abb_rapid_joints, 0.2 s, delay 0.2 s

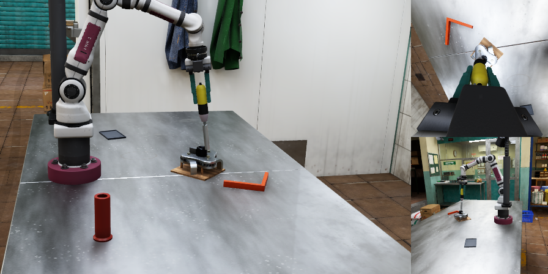R joints 4 15 96 -21 71 81, 413 -36 1020, 14 -3 -99, -95 26 -15, 33. Camera -17 -1705 1391, 25 93 -28, 97 -25 4
MoveAbsJ [4.4,14.9,96.0,-20.9,71.3,81.4], vmax, fine, tool0;
g_MoveTo 32.9;

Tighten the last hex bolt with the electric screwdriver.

MoveAbsJ [5.0,14.4,100.1,-19.9,66.2,82.9], vmax, fine, tool0;
g_MoveTo 0.0;
